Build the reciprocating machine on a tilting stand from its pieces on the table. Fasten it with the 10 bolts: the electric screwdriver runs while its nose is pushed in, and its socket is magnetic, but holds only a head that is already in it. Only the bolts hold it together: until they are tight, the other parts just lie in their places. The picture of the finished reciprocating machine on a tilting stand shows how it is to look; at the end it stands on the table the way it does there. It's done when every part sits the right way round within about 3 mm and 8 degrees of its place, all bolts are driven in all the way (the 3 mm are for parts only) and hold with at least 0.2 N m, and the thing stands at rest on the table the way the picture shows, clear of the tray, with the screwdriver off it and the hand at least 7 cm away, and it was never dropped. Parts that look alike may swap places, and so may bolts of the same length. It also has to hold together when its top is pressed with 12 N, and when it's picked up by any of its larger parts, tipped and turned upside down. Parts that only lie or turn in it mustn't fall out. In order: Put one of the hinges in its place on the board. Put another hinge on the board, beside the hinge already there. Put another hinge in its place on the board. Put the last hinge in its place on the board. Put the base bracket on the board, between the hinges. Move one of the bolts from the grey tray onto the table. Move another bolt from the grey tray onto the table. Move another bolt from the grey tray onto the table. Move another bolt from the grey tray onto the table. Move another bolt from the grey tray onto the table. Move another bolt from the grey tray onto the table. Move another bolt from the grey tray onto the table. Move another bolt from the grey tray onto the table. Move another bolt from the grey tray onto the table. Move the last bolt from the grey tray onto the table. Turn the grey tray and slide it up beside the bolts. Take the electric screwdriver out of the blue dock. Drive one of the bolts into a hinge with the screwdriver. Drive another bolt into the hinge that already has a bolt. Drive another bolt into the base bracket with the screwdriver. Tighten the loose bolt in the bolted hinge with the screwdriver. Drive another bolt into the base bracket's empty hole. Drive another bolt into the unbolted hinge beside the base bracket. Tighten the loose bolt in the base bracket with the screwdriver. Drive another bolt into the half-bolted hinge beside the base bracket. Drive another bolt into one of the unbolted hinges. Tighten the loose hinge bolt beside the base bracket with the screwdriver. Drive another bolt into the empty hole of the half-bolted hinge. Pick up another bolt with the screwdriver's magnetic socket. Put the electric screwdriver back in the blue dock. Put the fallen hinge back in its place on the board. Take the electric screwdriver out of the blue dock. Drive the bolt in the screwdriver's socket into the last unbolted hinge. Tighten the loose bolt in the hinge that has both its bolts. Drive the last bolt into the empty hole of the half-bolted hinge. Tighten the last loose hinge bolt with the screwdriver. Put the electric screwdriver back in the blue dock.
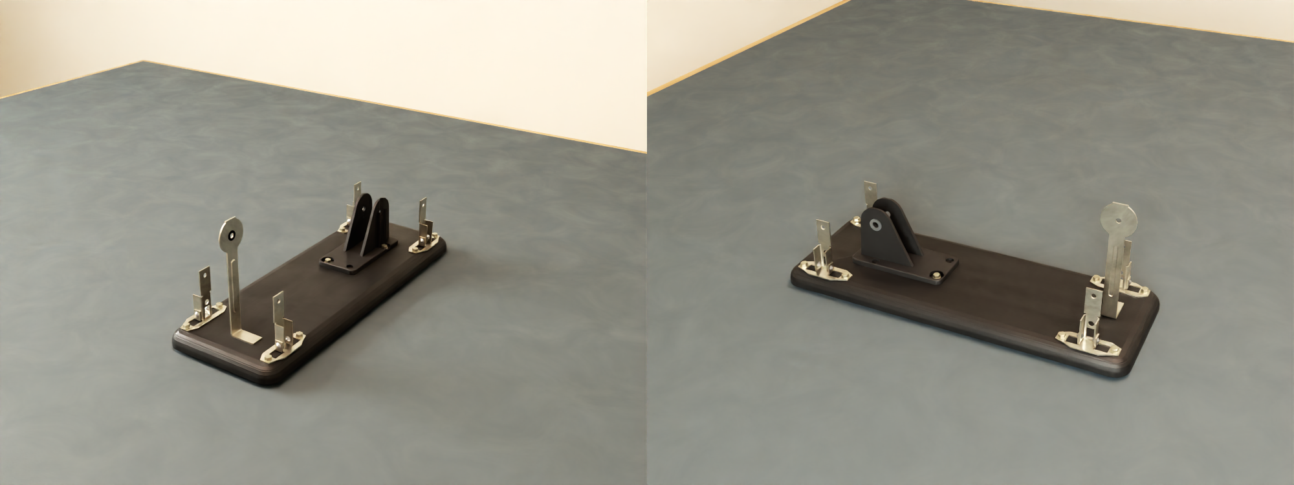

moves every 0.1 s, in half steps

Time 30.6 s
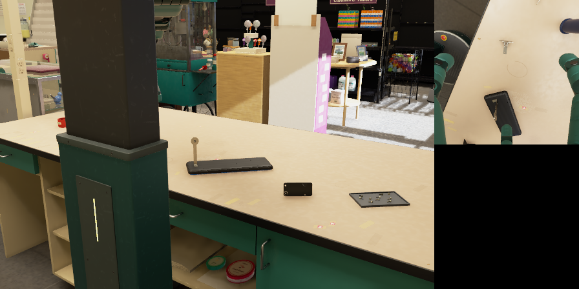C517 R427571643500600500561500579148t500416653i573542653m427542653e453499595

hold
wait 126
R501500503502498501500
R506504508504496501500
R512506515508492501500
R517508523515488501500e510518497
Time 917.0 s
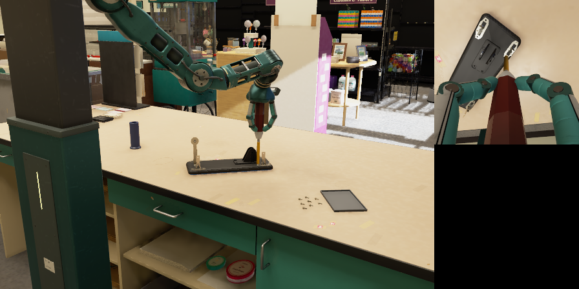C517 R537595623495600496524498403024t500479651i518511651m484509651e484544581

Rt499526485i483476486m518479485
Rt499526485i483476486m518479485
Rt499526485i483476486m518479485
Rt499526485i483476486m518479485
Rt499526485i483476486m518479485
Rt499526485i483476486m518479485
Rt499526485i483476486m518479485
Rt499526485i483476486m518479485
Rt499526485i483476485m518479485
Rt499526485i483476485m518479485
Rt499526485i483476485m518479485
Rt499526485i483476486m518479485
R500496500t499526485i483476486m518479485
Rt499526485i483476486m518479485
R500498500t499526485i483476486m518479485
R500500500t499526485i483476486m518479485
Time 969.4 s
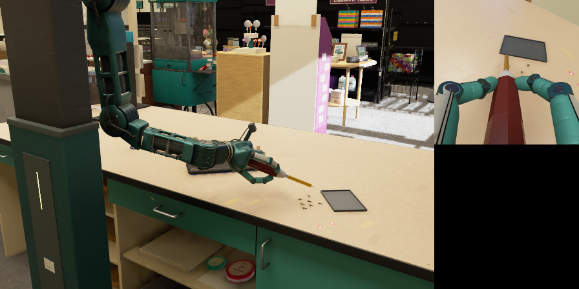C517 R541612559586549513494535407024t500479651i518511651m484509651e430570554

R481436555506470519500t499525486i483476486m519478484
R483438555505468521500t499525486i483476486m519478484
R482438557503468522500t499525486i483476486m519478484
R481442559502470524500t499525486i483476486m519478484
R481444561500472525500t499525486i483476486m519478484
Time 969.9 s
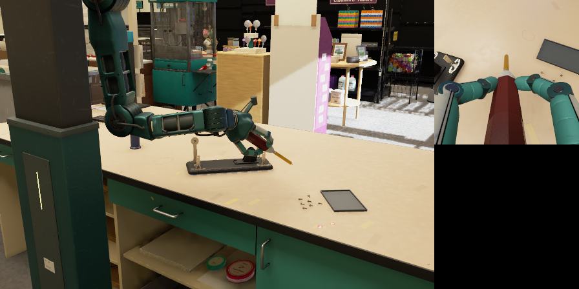C517 R535597575568564536512539409024t500479651i518511651m484509651e434570553

R480446563495474526500t499525486i483476486m519478484
R479448565493476527500t499525486i483476486m519478484
R479452567490478528500t499525486i483476486m519478484
R480456569487480529500t499525486i483476486m519478484
R479458571485482531500t499525486i483476486m519478484
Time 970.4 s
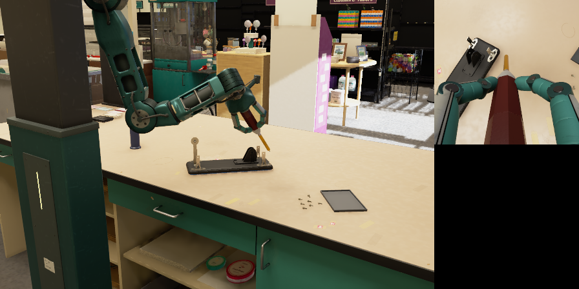C517 R528584595537583541522535409024t500479651i518511651m484509651e447568554

R476462574483486530500t499525486i483476486m519478484
R475468576479490529500t499525486i483476486m519478484
R475476576477492528500t499525486i483476486m519478484
R476486579476496525500t499525486i483476486m519478484
R476500579474502525500t499525486i483476486m519478484
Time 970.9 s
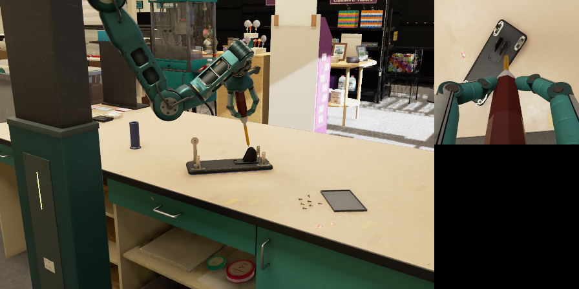C517 R521579615511597524521521404024t500479651i518511651m484509651e463562565

R474506580473506522500t499525486i483476486m519478484
R471502581472510520500t499525486i483476486m519478484
R472502579473514516500t499525486i483476486m519478484
R477516572476516513500t499525486i483476486m519478484
R483532555484512509500t499525486i483476486m519478484
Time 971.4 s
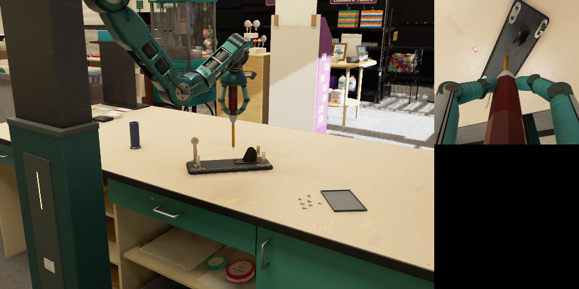C517 R514583635496600498508499400024t500479651i518511651m484509651e468554583

R491544526492506506500t499525486i483476486m519478484
R498542506t499525486i483476486m519478484
R499524496t499525486i483476486m519478484
Rt499525486i483476486m519478484
Rt499525486i483476486m519478484
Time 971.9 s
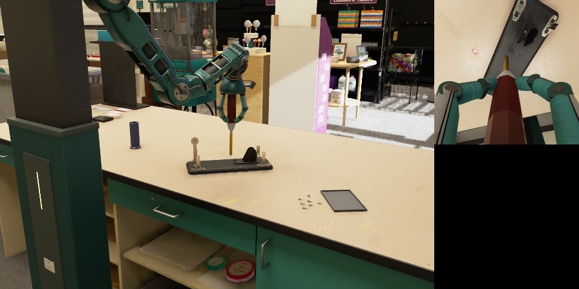C517 R513590636494600496507497400024t500479651i518511651m484509651e467554584

Rt499525486i483476486m519478484
Rt499525486i483476486m519478484
Rt499525487i483476486m519478485
Rt499525487i483476486m519478485
Rt499525486i483476486m519478484
Rt499526486i483476486m519478485
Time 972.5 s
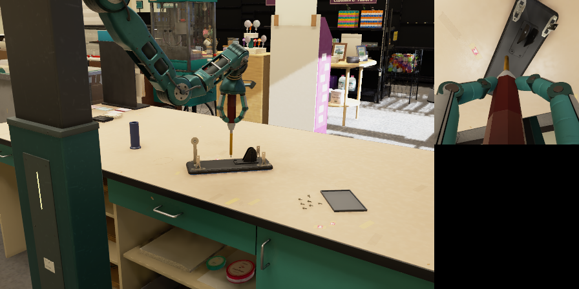C517 R513590636495600496507497400024t500479651i518511651m484509651e467555584

Rt499526486i483476486m519478485
Rt499526486i483476486m519478485
Rt499526486i483476486m519478485
Rt499526486i483476486m519478485
Rt499526486i483476486m519478485
Rt499526486i483476486m519478485
Rt499526486i483476486m519478485
Rt499526486i483476486m518478485
Rt499526486i483476486m518478485
Rt499526486i483476486m518478485
Rt499526486i483476486m518478485
Rt499526486i483476486m518478485
Rt499526486i483476486m518478485
Rt499526486i483476486m518478485
Rt499526486i483476486m518478485
Rt499526486i483476486m518478485
Rt499526486i483476486m518478485
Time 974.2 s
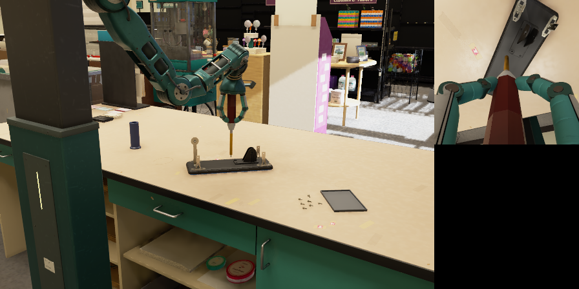C517 R513590636495600496507497400024t500479651i518511651m484509651e467555584

Rt499526486i483476486m518478485
Rt499526486i483476486m518478485
Rt499526486i483476486m518478485
Rt499526486i483476486m518478485
Rt499526486i483476486m518478485
Rt499526486i483476486m518478485
Rt499526486i483476486m518478485
Rt499526486i483476486m518478485
Rt499526486i483476486m518478485
Rt499526486i483476486m518479485
Rt499526486i483476486m518479485
Rt499526486i483476486m518479485
Rt499526486i483476486m518479485
Rt499526486i483476486m518479485
Rt499526486i483476486m518479485
Rt499526486i483476486m518479485
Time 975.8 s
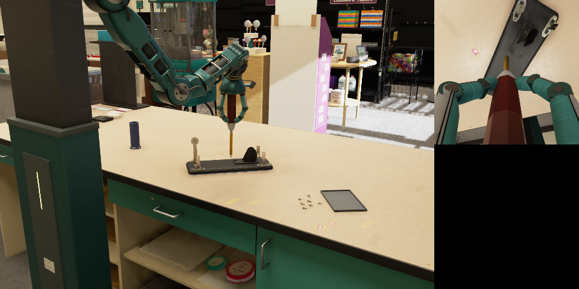C517 R513590636495600496507497400024t500479651i518511651m484509651e467555584

Rt499526486i483476486m518479485
Rt499526486i483476486m518479485
Rt499526486i483476486m518479485
Rt499526486i483476486m518479485
Rt499526486i483476486m518479485
Rt499526486i483476486m518479485
Rt499526486i483476486m518479485
Rt499526486i483476486m518479485
Rt499526486i483476486m518479485
Rt499526486i483476486m518479485
Rt499526486i483476486m518479485
Rt499526486i483476486m518479485
Rt499526486i483476486m518479485
Rt499526486i483476486m518479485
Rt499526486i483476486m518479485
Rt499526485i483476485m518479485
Rt499526485i483476485m518479485
Rt499526486i483476486m518479485
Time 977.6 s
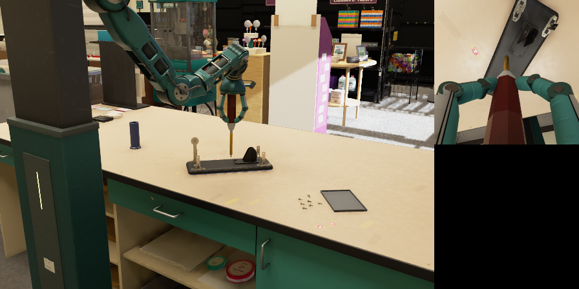C517 R513590636495600496507497400024t500479651i518511651m484509651e467555584

Rt499526486i483476486m518479485
Rt499526486i483476486m518479485
Rt499526485i483476485m518479485
R510500495t499526485i483476485m518479485
R523502489t499526486i483476486m518479486
R523508489t499526486i483476486m518479485
R513512494t499526486i483476486m518479485
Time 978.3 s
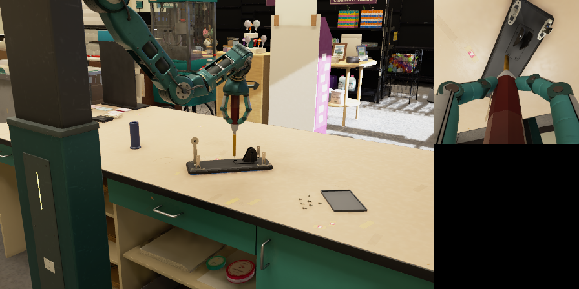C517 R516591635495600496507497400024t500479651i518511651m484509651e469554584

R503510497t499526485i483476485m518479485
Rt499526485i483476485m518479485
R498498499501500498500t499526486i483476486m518479486
Rt499526486i483476486m518479486
Rt499526486i483476486m518479486
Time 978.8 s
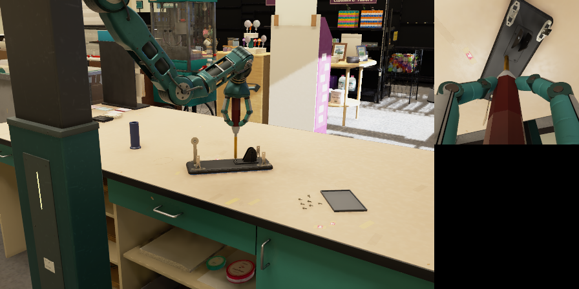C517 R517593634495600497507497400024t500479651i518511651m484509651e468554583

Rt499526485i483476485m518479485
Rt499526485i483476485m518479485
Rt499526485i483476485m518479485
Rt499526486i483476486m518479486
Rt499526486i483476486m518479486
Rt499526486i483476486m518479486
Rt499526486i483476486m518479486
Rt499526486i483476486m518479486
Rt499526485i483476485m518479485
Rt499526485i483476485m518479485
Rt499526486i483476486m518479486
Rt499526486i483476486m518479486
Rt499526486i483476486m518479486
Rt499526486i483476486m518479486
Rt499526485i483476485m518479485
Rt499526485i483476485m518479485
R498498499t499526486i483476486m518479486
Rt499526486i483476486m518479486
R498500499t499526486i483476486m518479486
R498502499t499526486i483476486m518479486
Rt499526485i483476485m518479485
R500502500t499526485i483476485m518479485
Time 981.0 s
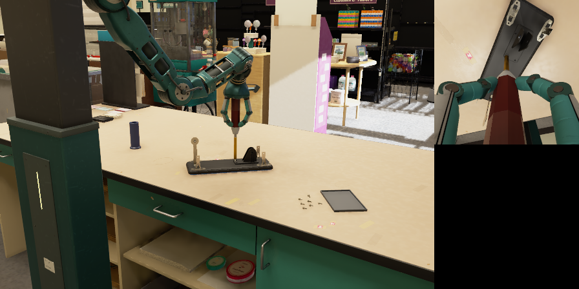C517 R516593634495600497507497400024t500479651i518511651m484509651e468554583

R500504500t499526486i483476486m518479486
R501504498t499526486i483476486m518479486
Rt499526486i483476486m518479486
Rt499526486i483476486m518479486
Rt499526485i483476485m518479485
Rt499526485i483476485m518479485
Rt499526486i483476486m518479486
Rt499526486i483476486m518479486
Rt499526486i483476486m518479486
Rt499526486i482476486m518479486
Rt499526486i482476486m518479486
Rt499526485i482476485m518479485
Rt499526485i482476485m518479485
Rt499526485i482476485m518479485
Rt499526485i482476485m518479485
Rt499526486i482476486m518479486
Rt499526486i482476486m518479486
R500500500t499526485i482476485m518479485
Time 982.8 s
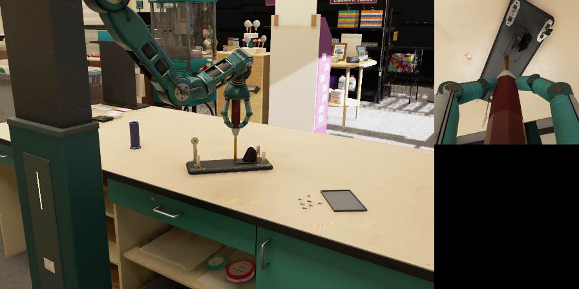C517 R517594634495600497507497400024t500479651i518511651m484509651e468555583

R500504500t499526485i482476485m518479485
R498504499t499526486i482476485m518479486
R498504499t499526486i482476485m517479486
Rt499526486i482476485m517479486
Rt499526486i482476485m517479486
Rt499526486i482476485m517479486
Rt499526486i482476485m517479486
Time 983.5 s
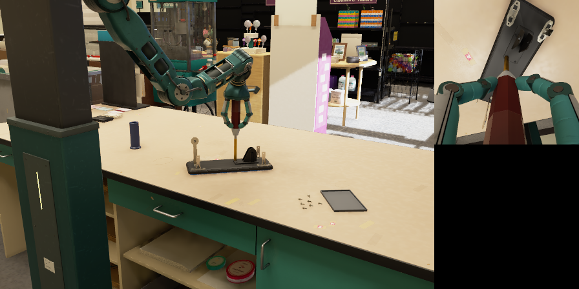C517 R517595634495600497507497400024t500479651i518511651m484509651e468555583

Rt499526486i482476485m517479486
Rt499526486i482476485m517479486
Rt499526486i482476485m517479486
Rt499526486i482476485m517479486
Rt499526486i482476485m517479486
Rt499526486i482476485m517479486
R498506499t499526486i482476485m517479486
R500508500t499526486i482476485m517479486
R498508499t499526486i482476485m517479486
R498508499t499526485i482476485m517479486
Rt499526485i482476485m517479486
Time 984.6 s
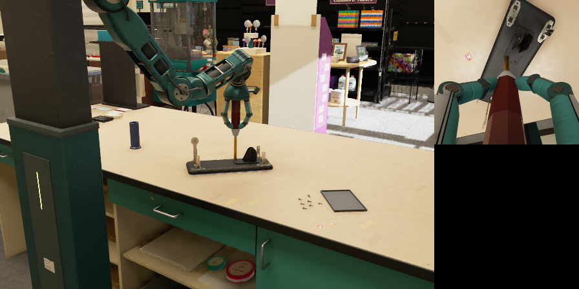C517 R517595634496600497507497400024t500479651i518511651m484509651e468555583

R499508497t499526485i482476485m517479486
Rt499526485i482476485m517479486
Rt499526485i482476485m517479486
Rt499526486i482476485m517479486
Rt499526486i482476485m517479486
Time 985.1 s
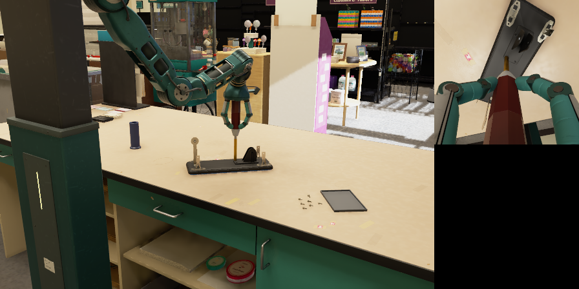C517 R517595634496600497507497400024t500479651i518511651m484509651e468555583

R501506498t499526486i482476485m517479486
Rt499526485i482476485m517479486
R500506500t499526485i482476485m517479486
R499506502t499526485i482476485m517479486
Rt499526486i482476485m517479486
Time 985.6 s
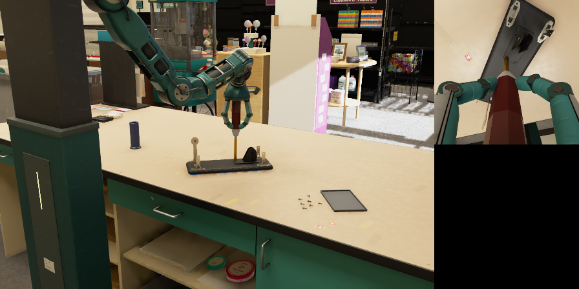C517 R517595634495600497507497400024t500479651i518511651m484509651e468555583

R498506499t499526485i482476485m517479486
Rt499526485i482476485m517479486
Rt499526485i482476485m517479486
Rt499526485i482476485m517479486
R498504499t499526485i482476485m517479486
R498500499t499526485i482476485m517479486
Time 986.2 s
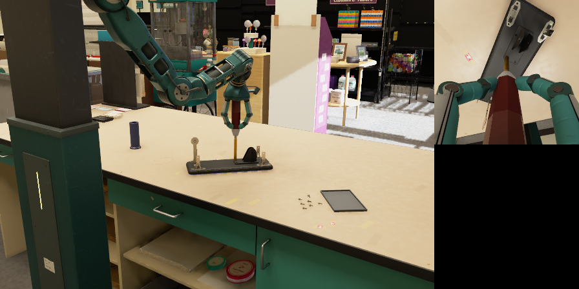C517 R517595634495600497507497400024t500479651i518511651m484509651e468555583

R498500499t499526485i482476485m517479486
Rt499526485i482476485m517479486
R499502497t499526485i482476485m517479486
Rt499526485i482476485m517479486
Rt499526485i482476485m517479486
Rt499526485i482476485m517479486
Rt499526485i482476485m517479486
Rt499526485i482476485m517479486
Rt499526485i482476485m517479486
Rt499526485i482476485m517479486
Rt499526485i482476485m517479486
Rt499526486i482476485m517479487
Rt499526486i482476485m517479487
Rt499526485i482476485m517479486
Rt499526485i482476485m517479486
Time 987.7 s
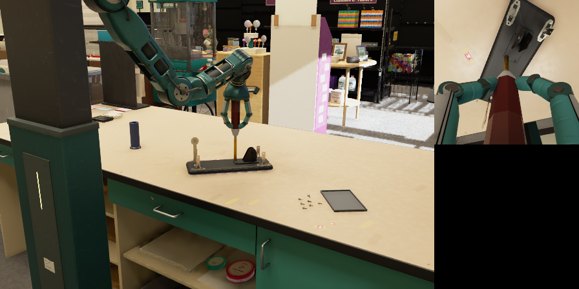C517 R516595634495600497507497400024t500479651i518511651m484509651e468555583

Rt499526486i482476485m517479486
Rt499526486i482476485m517479486
Rt499526486i482476485m517479486
Rt499526485i482476485m517479486
Rt499526485i482476485m517479486
Rt499526485i482476485m517479486
Rt499526486i482476485m517479486
Rt499526486i482476485m517479486
Rt499526486i482476485m517479486
Rt499526485i482476485m517479486
Rt499526485i482476485m517479486
Rt499526485i482476485m517479486
Rt499526486i482476485m517479486
Rt499526486i482476485m517479486
Rt499526486i482476485m517479486
Rt499526485i482476485m517479486
Rt499526485i482476485m517479486
Rt499526485i482476485m517479486
Rt499526486i482476485m517479486
Rt499526486i482476485m517479486
Rt499526485i482476485m517479486
R499500502t499526485i482476485m517479486
R499496502t499526485i482476485m517479486
R500494500t499526486i482476485m517479486
R502492501t499526486i482476485m517479486
Rt499526486i482476485m517479486
R500492500t499526485i482476485m517479486
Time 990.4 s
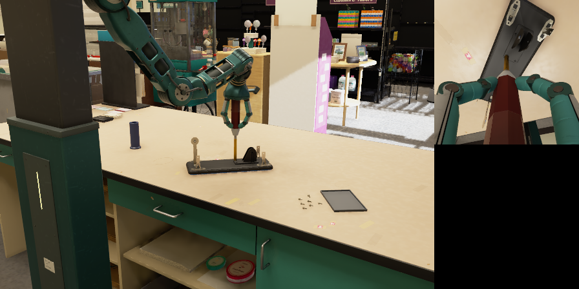C517 R517594634495600496507497400024t500479651i518511651m484509651e468555583

Rt499526485i482476485m517479486
R500498500t499526485i482476485m517479486
R500504500t499526485i482476485m517479486
R500506500t499526485i482476485m517479486
R500504500t499526485i482476485m517479486
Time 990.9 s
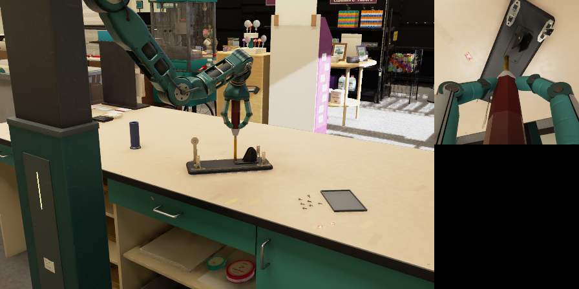C517 R517595634495600497507497400024t500479651i518511651m484509651e468555583

R498504499t499526485i482476485m517479486
R498506499t499526486i482476485m517479487
R500508500t499526486i482476485m517479487
R500508500t499526485i482476485m517479486
R498508499t499526485i482476485m517479486
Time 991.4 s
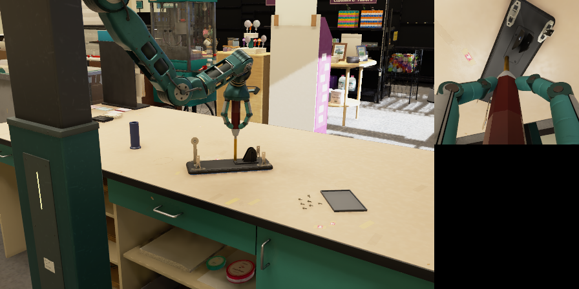C517 R517595634495600497507497400024t500479651i518511651m484509651e468555583

Rt499526485i482476485m517479486
R499506497t499526486i482476485m517479487
R499506496t499526486i482476485m517479487
R501506496t499526486i482476485m517479487
R503506499t499526486i482476485m517479487
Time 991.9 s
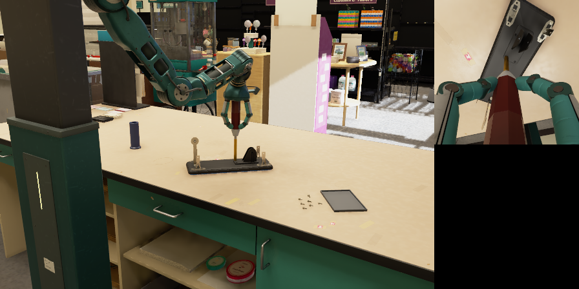C517 R517595634496600497507497400024t500479651i518511651m484509651e468555583

R502506501t499526486i482476485m517479487
R499506502t499526486i482476485m517479487
Rt499526486i482476485m517479487
R497506501t499526486i482476485m517479487
R497506501t499526486i482476485m517479487
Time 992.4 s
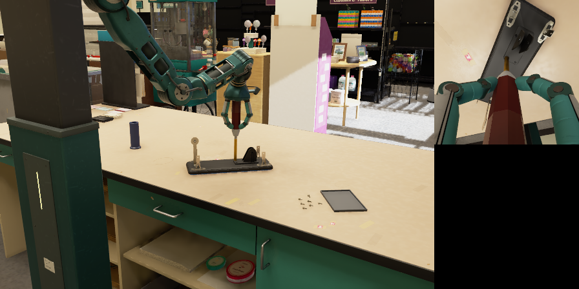C517 R517595635495600497507497400024t500479651i518511651m484509651e468554583

Rt499526486i482476485m517479487
R499506497t499526486i482476485m517479487
Rt499526486i482476485m517479487
Rt499526486i482476485m517479487
Rt499526486i482476485m517479487
R499504497t499526486i482476485m517479487
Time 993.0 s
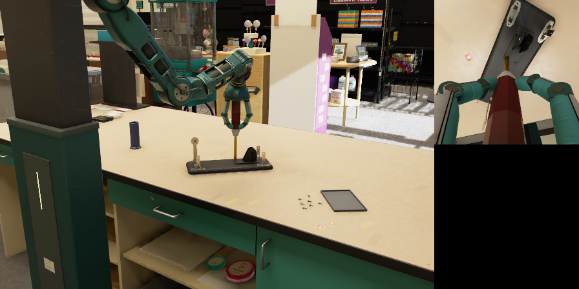C517 R517595634495600497507497400024t500479651i518511651m484509651e468555583

R499502497t499526486i482476485m517479487
R498500499t499526486i482476485m517479487
R500500500t499526486i482476485m517479487
R500500500t499526486i482476485m517479487
Rt499526485i482476485m517479486
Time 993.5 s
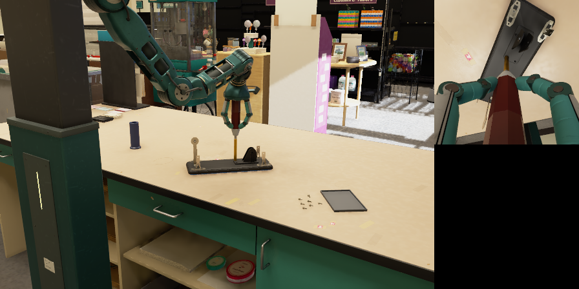C517 R517595634495600497507497400024t500479651i518511651m484509651e468555583

Rt499526485i482476485m517479486
Rt499526485i482476485m517479486
Rt499526486i482476485m517479487
Rt499526486i482476485m517479487
Rt499526485i482476485m517479486
Rt499526485i482476485m517479486
Rt499526485i482476485m517479486
Rt499526486i482476485m517479487
Rt499526486i482476485m517479487
Rt499526485i482476485m517479486
Rt499526485i482476485m517479486
Rt499526485i482476485m517479486
Rt499526486i482476485m517479487
Rt499526486i482476485m517479487
Rt499526485i482476485m517479486
Rt499526485i482476485m517479486
Rt499526485i482476485m517479486
Rt499526486i482476485m517479487
Rt499526486i482476485m517479487
Rt499526485i482476485m517479486
Rt499526485i482476485m517479486
Rt499526485i482476485m517479486
Rt499526486i482476485m517479487
Rt499526486i482476485m517479487
Rt499526485i482476485m517479486
Rt499526485i482476485m517479486
Rt499526485i482476485m517479486
Rt499526485i482476485m517479486
Rt499526486i482476485m517479487
Rt499526486i482476485m517479487
Rt499526485i482476485m517479486
Rt499526485i482476485m517479486
Rt499526485i482476485m517479486
Rt499526485i482476485m517479486
Rt499526485i482476485m517479486
Rt499526486i482476485m517479487
Rt499526486i482476485m517479487
Rt499526485i482476485m517479486
Rt499526485i482476485m517479486
Rt499526485i482476485m517479486
Rt499526485i482476485m517479486
Rt499526485i482476485m517479486
Rt499526485i482476485m517479486
Rt499526486i482476485m517479487
Rt499526486i482476485m517479487
Rt499526485i482476485m517479486
Rt499526485i482476485m517479486
Rt499526485i482476485m517479486
Rt499526485i482476485m517479486
Rt499526485i482476485m517479486
Rt499526485i482476485m517479486
Rt499526485i482476485m517479486
Rt499526485i482476485m517479486
Rt499526485i482476485m517479486
Rt499526485i482476485m517479486
Rt499526485i482476485m517479486
Rt499526485i482476485m517479486
Rt499526486i482476485m517479487
Rt499526486i482476485m517479487
Rt499526485i482476485m517479486
Rt499526485i482476485m517479486
Rt499526485i482476485m517479486
Rt499526485i482476485m517479486
Rt499526485i482476485m517479486
Rt499526485i482476485m517479486
Rt499526485i482476485m517479486
Rt499526485i482476485m517479486
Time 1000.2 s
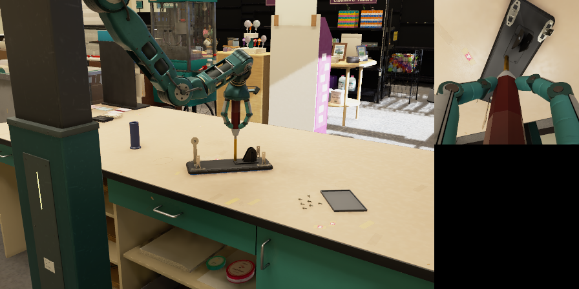C517 R517595634495600497507497400024t500479651i518511651m484509651e468555583

R500484500t499526485i482476485m517479486
R500462500t499526485i482476485m517479486
R504432501t499526485i482476485m517479486
R504414499500504500500t499526485i482476485m517479486
R518418496500514500500t499526485i482476485m517479486
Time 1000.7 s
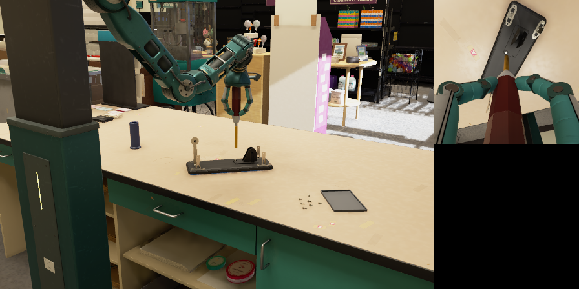C517 R517580634495600497504497400024t500479651i518511651m484509651e471552585

R535438491500524500500t499526485i482476485m517479486
R548468490500530500500t499526485i482476485m517479486
R551494488500534500500t499526485i482476485m517479486
R551504488500536500500t499526485i482476485m517479486
R551506488501536498500t499526485i482476485m517479486
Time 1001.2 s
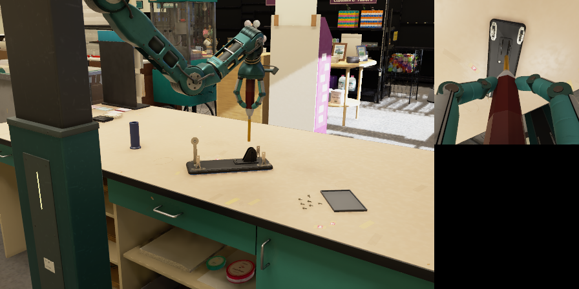C517 R530576631494600498475497403024t500479651i518511651m484509651e477547585

R550506490501536498500t499526485i482476485m517479486
R549506488501534498500i482476485m517479487
R551504488501534498500i482476485m517479487
R551508488501536498500t499526485i482476485m517479486
R545524488501532498500t499526485i482476485m517479486
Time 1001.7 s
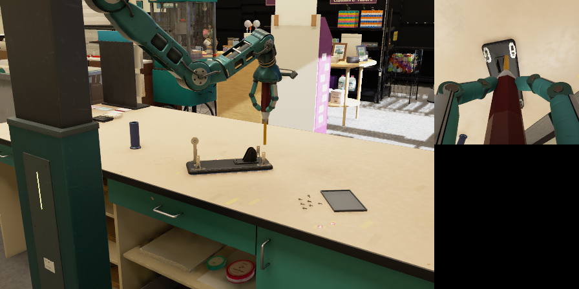C517 R543578629494600501448497415024t500479651i518511651m484509651e482543585

R536542489501526498500t499526485i482476485m517479486
R521550495501516498500t499526485i482476485m517479486
R507546498t499526485i482476485m517479486
R498530499t499526485i482476485m517479486
Rt499526485i482476485m517479486
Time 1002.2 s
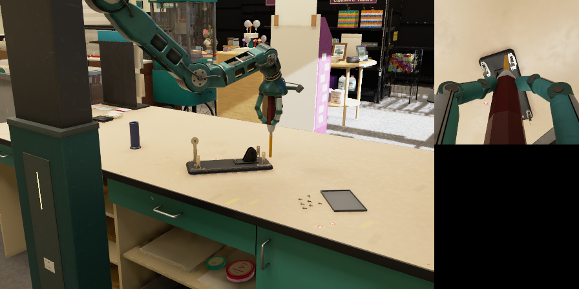C517 R548589627495600501437498422024t500479651i518511651m484509651e482544583

Rt499526485i482476485m517479486
Rt499526485i482476485m517479486
Rt499526485i482476485m517479486
R500498500t499526485i482476485m517479486
Rt499526485i482476485m517479486
Rt499526485i482476485m517479486
Rt499526485i482476485m517479486
Rt499526485i482476485m517479486
Rt499526485i482476485m517479486
Rt499526485i482476485m517479486
Rt499526485i482476485m517479486
Rt499526485i482476485m517479486
Rt499526485i482476485m517479486
Rt499526485i482476485m517479486
Rt499526485i482476485m517479486
Rt499526485i482476485m517479486
Rt499526485i482476485m517479486
Rt499526485i482476485m517479486
Rt499526485i482476485m517479486
Rt499526485i482476485m517479486
Rt499526485i482476485m517479486
Rt499526485i482476485m517479486
Rt499526485i482476485m517479486
Rt499526485i482476485m517479486
Rt499526485i482476485m517479486
Rt499526485i482476485m517479486
Rt499526485i482476485m517479486
Rt499526485i482476485m517479486
Rt499526485i482476485m517479486
Rt499526485i482476485m517479486
Rt499526485i482476485m517479486
Rt499526485i482476485m517479486
Rt499526485i482476485m517479486
Rt499526485i482476485m517479486
Rt499526485i482476485m517479486
Rt499526485i482476485m517479486
Rt499526485i482476485m517479486
Rt499526485i482476485m517479486
Rt499526485i482476485m517479486
Rt499526485i482476485m517479486
Rt499526486i482476485m517479486
Rt499526486i482476485m517479486
Rt499526485i482476485m517479486
Rt499526485i482476485m517479486
Rt499526485i482476485m517479486
Rt499526486i482476485m517479486
Rt499526486i482476485m517479486
Rt499526485i482476485m517479486
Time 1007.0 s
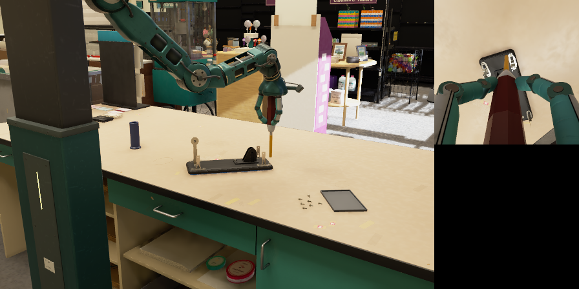C517 R548590628495600502437498422024t500479651i518511651m484509651e482544583

Rt499526485i482476485m517479486
Rt499526485i482476485m517479486
Rt499526486i482476485m517479486
Rt499526486i482476485m517479486
Rt499526485i482476485m517479486
Rt499526485i482476485m517479486
Rt499526485i482476485m517479486
Rt499526486i482476485m517479486
Rt499526486i482476485m517479486
Rt499526486i482476485m517479486
Rt499526485i482476485m517479486
R499500497t499526485i482476485m517479486
R494506487t499526485i482476485m517479486
R492514480t499526486i482476486m517479486
